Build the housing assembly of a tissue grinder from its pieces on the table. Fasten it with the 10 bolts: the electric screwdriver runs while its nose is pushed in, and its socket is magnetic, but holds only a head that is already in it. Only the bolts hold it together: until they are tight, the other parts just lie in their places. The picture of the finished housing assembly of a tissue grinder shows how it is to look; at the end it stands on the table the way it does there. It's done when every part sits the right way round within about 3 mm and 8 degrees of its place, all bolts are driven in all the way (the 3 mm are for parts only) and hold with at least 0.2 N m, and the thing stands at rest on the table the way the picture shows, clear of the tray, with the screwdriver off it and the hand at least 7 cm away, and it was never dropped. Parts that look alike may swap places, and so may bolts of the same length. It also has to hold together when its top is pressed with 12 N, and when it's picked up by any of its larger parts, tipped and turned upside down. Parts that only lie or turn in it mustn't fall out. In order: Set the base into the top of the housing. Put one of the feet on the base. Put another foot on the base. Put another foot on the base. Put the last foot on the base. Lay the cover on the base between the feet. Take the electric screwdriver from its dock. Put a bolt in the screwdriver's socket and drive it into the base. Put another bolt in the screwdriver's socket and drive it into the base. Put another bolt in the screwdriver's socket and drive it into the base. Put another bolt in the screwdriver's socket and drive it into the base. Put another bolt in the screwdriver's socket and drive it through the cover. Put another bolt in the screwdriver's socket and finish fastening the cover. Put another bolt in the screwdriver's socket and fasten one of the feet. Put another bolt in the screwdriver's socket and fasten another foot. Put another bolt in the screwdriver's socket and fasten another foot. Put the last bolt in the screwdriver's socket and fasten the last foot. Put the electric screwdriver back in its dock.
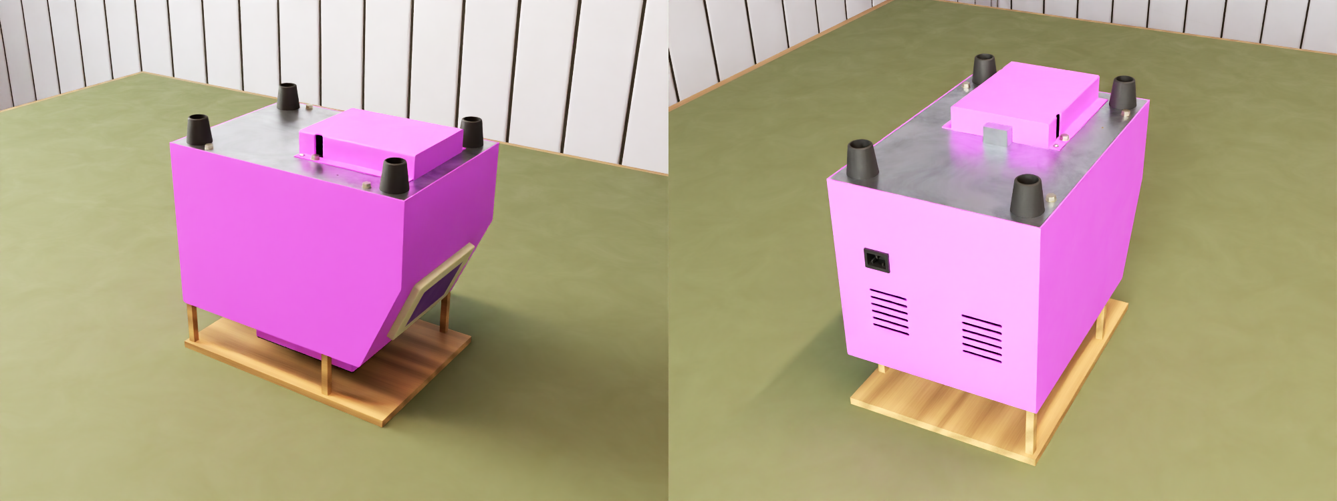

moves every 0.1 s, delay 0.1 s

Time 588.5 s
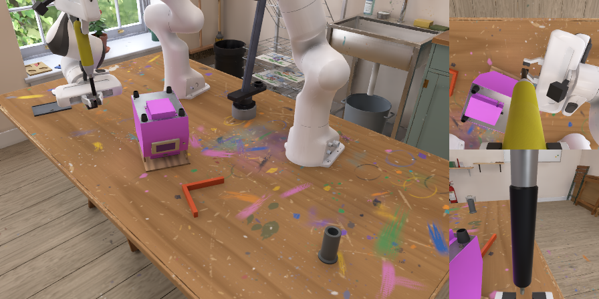C532 R402626519550515415414500449012e430528620 L401571519501600501431500573033e519534523

hold
hold
hold
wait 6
R497502504 L500498500500505500500
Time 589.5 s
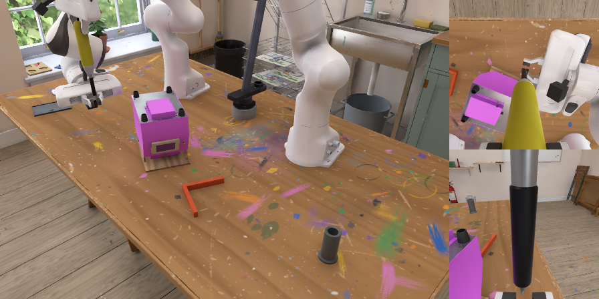C532 R402626519550515415414500449012e430528620 L401571519501600501431500573033e519534523

R493504510500500500504 L500496500500514500500
R489506517500500502500 L502495500500522500500
R487507523499499505500 L504494499500527501500
R484509527497497513497 L510496497499530501500
